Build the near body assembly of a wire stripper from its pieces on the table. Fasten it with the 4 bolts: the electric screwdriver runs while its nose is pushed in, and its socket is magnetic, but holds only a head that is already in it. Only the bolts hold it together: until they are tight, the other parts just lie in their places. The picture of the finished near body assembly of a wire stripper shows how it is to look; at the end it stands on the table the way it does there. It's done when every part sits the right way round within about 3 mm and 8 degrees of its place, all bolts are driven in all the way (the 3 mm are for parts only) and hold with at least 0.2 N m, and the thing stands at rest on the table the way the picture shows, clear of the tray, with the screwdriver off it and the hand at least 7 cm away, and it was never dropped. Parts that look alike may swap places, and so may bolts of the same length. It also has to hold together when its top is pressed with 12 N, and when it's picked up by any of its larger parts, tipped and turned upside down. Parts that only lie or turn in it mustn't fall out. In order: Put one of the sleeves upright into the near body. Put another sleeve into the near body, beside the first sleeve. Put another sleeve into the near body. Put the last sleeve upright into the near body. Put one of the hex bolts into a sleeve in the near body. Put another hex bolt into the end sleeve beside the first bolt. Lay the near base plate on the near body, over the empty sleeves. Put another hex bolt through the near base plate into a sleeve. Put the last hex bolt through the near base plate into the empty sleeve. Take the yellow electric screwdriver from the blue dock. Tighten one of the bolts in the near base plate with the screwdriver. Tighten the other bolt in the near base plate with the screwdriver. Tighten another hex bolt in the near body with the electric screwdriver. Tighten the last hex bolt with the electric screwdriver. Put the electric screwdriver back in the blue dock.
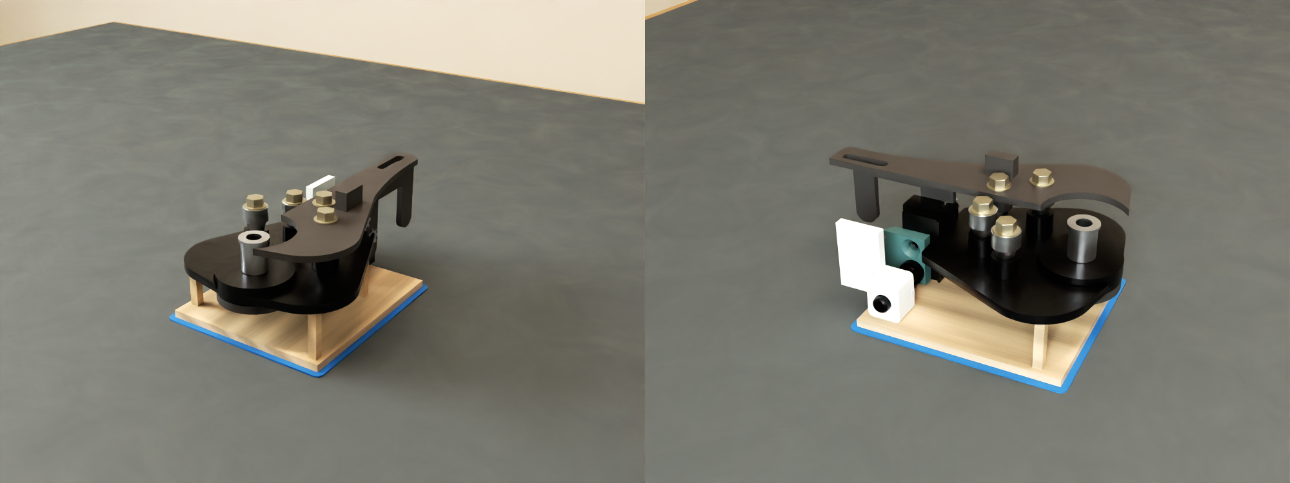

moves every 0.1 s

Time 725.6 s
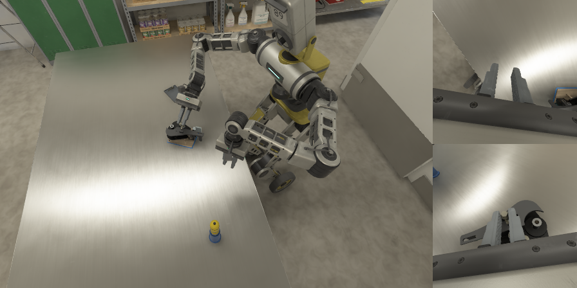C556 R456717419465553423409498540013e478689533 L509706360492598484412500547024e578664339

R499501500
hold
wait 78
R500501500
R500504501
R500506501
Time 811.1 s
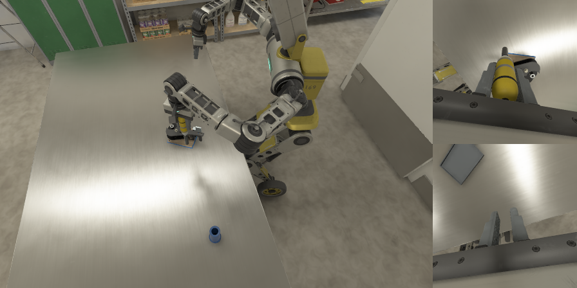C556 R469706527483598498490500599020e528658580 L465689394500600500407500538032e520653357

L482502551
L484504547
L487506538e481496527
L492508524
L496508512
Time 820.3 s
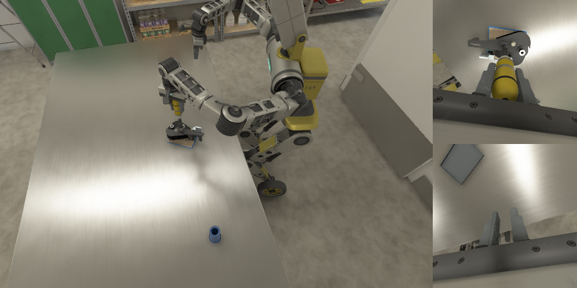C556 R469706527483598498490500599020e528658580 L456694420500600500407500538032e508652372

L500506501
L500507500
L501506499
L501507500
L500507500
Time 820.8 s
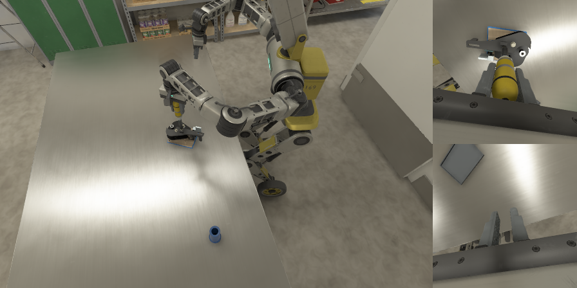C556 R469706527483598498490500599020e528658580 L456696420499600500407499538032e508653372

L500507500
L500507500
L500507500
L499508500
hold
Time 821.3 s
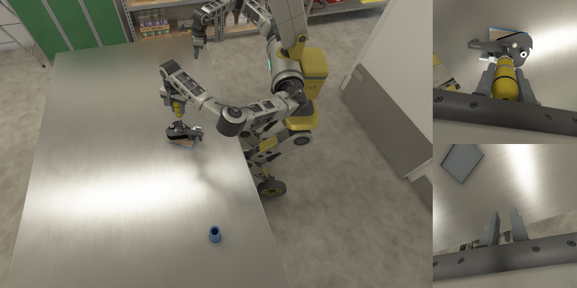C556 R469706527483598498490500599020e528658580 L456696420500600499407501537032e508653372

L499508500
hold
L499509500
hold
hold
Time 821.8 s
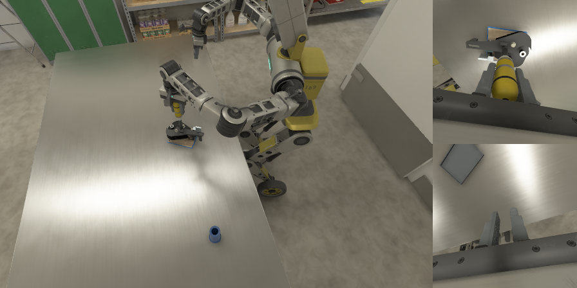C556 R469706527483598498490500599020e528658580 L456697420499600500407500538032e508654372

L500509499
hold
L500506500
L499507500
hold
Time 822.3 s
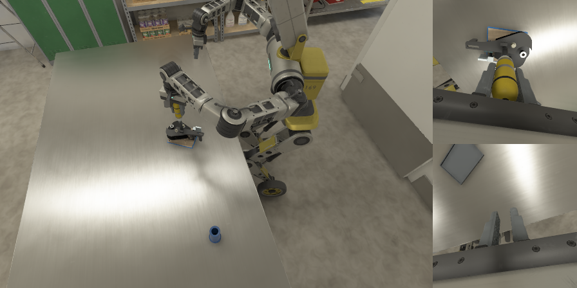C556 R469706527483598498490500599020e528658580 L456698420500600500407500538032e508654372

hold
hold
hold
Le495526499
hold
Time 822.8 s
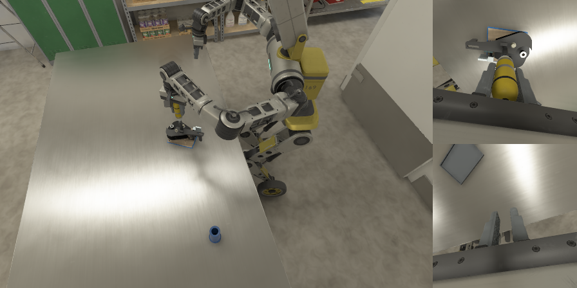C556 R469706527483598498490500599020e528658580 L456698420500600500407500538032e507658372

hold
hold
L500505500
hold
hold
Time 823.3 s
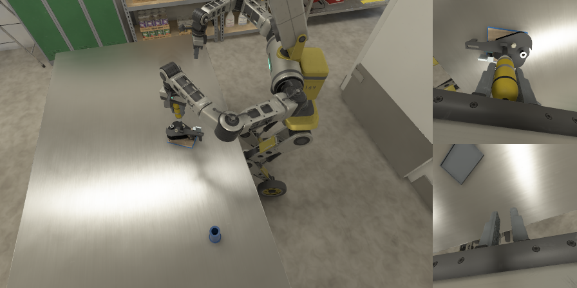C556 R469706527483598498490500599020e528658580 L456698420500600500407500538032e507660372

hold
hold
hold
hold
hold
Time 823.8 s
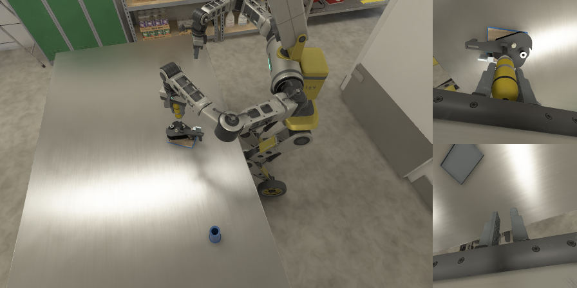C556 R469706527483598498490500599020e528658580 L456698420500600500407500538032e507660372

hold
hold
hold
hold
hold
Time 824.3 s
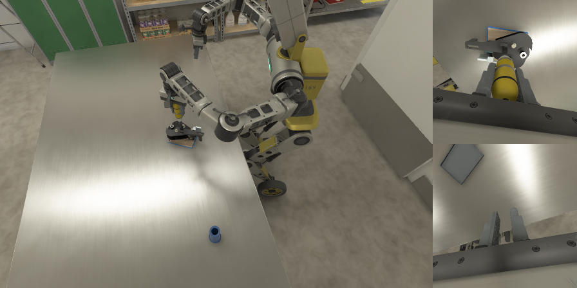C556 R469706527483598498490500599020e528658580 L456699420500600500407500537032e507660372

hold
hold
hold
hold
hold
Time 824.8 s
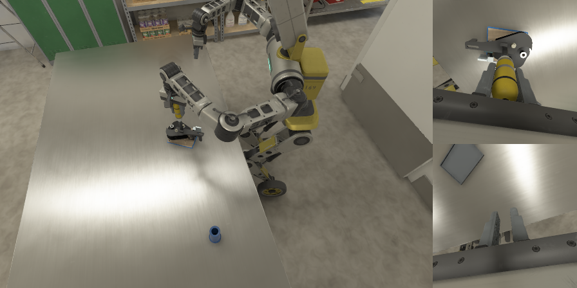C556 R469706527483598498490500599020e528658580 L456699420500600500407500538032e507660372

hold
hold
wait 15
L500501500
L500498500
L500492500
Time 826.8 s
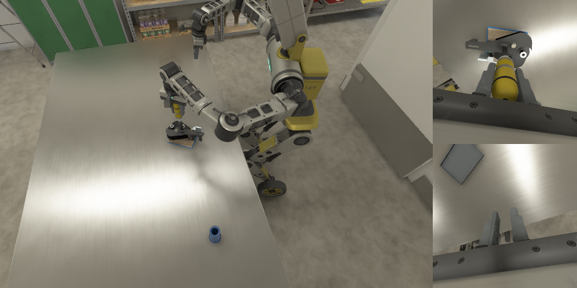C556 R469706527483598498490500599020e528658580 L456698420500600500407500538032e507660372

L499485499
L495480498
L489482496
L486493495501500500500
L487503495
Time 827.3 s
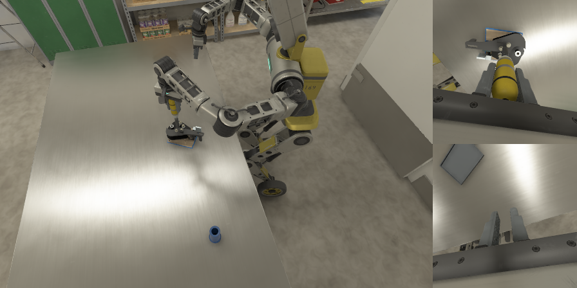C556 R469706527483598498490500599020e528658580 L452691419500600501407500538032e506657375

L492509496
L496507499500500500500
L499504500
hold
hold
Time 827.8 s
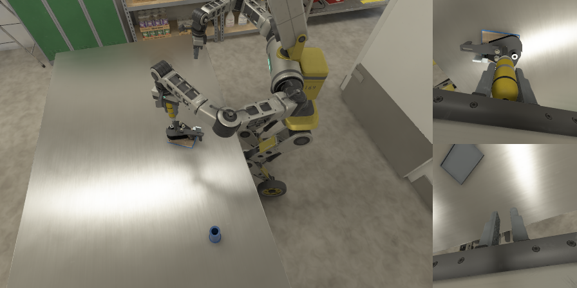C556 R469706527483598498490500599020e528658580 L450695418500600501407500538032e505659375

hold
Le498506501
hold
hold
hold
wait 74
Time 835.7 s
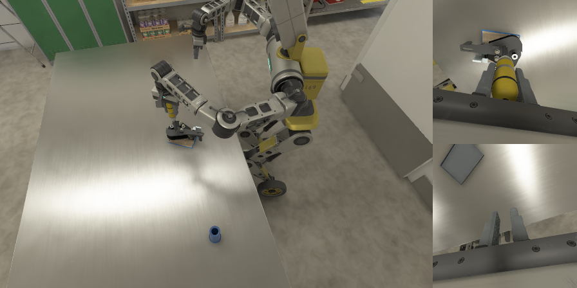C556 R469706527483598498490500599020e528658580 L450695418500600501407500538032e505660375

L500502500
L501505500
L501506500
L500507500
L500508500
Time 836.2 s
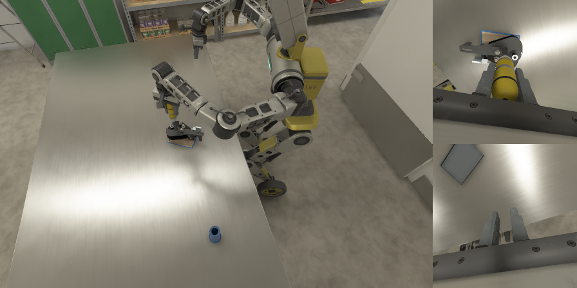C556 R469706527483598498490500599020e528658580 L450696418500600501407499538032e505661375

hold
L500506500
L499507500
L499507501
hold
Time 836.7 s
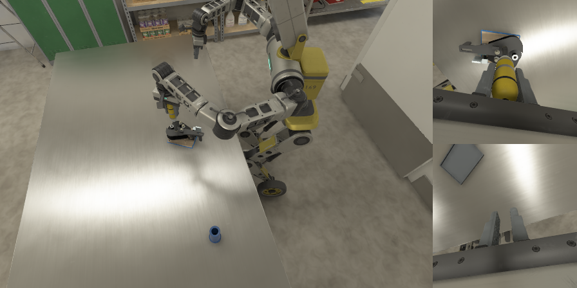C556 R469706527483598498490500599020e528658580 L450696418500600501407500538032e505661374

L499508499
hold
hold
hold
L498509501
